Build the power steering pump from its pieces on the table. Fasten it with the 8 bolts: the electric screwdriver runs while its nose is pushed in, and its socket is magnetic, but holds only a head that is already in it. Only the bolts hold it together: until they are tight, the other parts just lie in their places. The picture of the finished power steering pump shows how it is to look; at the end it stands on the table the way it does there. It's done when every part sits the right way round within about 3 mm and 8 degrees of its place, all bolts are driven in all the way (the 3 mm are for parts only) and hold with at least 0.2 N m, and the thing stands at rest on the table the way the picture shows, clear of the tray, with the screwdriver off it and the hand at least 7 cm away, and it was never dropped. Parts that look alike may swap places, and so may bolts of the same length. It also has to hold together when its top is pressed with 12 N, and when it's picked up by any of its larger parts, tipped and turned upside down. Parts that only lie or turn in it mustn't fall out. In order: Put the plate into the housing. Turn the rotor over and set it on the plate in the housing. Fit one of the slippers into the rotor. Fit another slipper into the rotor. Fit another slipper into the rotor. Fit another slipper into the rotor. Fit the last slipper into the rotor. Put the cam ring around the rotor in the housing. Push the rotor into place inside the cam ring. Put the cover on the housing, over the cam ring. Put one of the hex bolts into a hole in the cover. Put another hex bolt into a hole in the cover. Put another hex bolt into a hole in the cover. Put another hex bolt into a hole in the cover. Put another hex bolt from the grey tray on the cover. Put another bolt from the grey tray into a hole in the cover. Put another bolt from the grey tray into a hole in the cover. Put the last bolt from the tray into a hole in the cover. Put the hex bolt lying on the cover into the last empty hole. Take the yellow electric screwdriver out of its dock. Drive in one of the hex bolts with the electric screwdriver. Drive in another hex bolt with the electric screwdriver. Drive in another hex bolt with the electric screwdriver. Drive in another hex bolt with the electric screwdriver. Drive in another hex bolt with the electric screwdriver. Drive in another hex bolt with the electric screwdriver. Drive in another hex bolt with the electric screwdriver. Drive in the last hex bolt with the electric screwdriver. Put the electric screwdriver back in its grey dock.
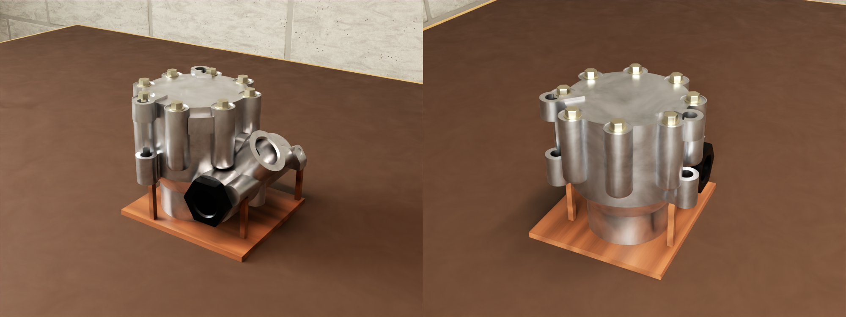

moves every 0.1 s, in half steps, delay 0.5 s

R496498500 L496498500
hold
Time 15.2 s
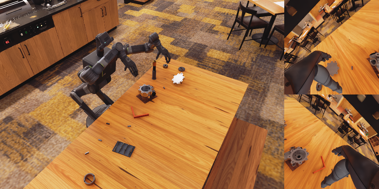C542 R474750597500600500584500445096t515488623i521606624m504606625r487607622l472604602e404725552 L540770667500600501417499555096t515512623i521394624m504394625r487393622l472396602e509776736

L498496500
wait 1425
Lm500501500
Li498500500m500515500r500508501l500501501
Li496500500m500547485r500538496l502520507
Li495500500m501554465r502562471l505552498
Lm502539454r503552451l507561471
Li498500500m502516466r503524453l505539452
Lr501504474l502512465
Ll500499484
hold
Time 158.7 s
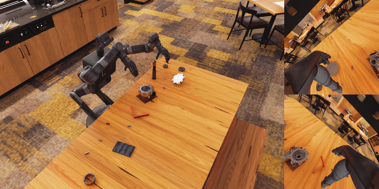C542 R474750597500600500584500445096t515488623i521606624m504606625r487607622l472604602e404725552 L540770667500600501417499555080t515512623i517394624m504441609r487436614l474423609e509776736

Ll500499497
hold
hold
hold
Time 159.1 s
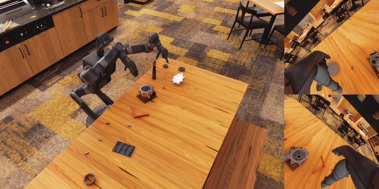C542 R474750597500600500584500445096t515488623i521606624m504606625r487607622l472604602e404725552 L540770667500600501417499555072t515512623i515395624m506457575r490460567l479462563e509776736

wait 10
L500500502
L513512515498498502500e489496528
L531526531498494504500
R498498500 L550540548496490506500
L560546555496488508500t500497501i500502501e476514549
L565550563496486506500t500492502i500508502
L565550565496486506500t500489501i500512501
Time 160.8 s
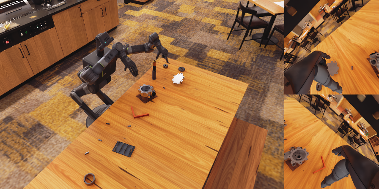C542 R474750597500600500584500445096t515488623i521606624m504606625r487607622l472604602e404725552 L541770667500600501417499555072t515512623i515394624m506457575r490460567l478461560e509776737

L567552567496486504500t500488500i500511500
L567550565496484502500t500491498i500507498
L567550565498482500500t500491493i500508490
L567548567498482500500t500488485i500512482
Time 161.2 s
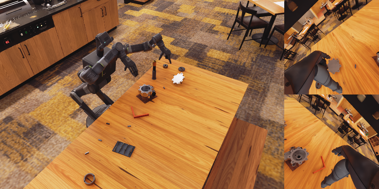C542 R474750597500600500584500445096t515488623i521606624m504606625r487607622l472604602e404725552 L551778677495600498413497549069t515511624i515396624m506457575r490460567l478461560e504777747

L567548565500482500500t501490485i501510485
L567550565502482498500t501491489i501509492
L567552563504482496500t501489495i501510498
L567554565504480496500t501490498i502511500
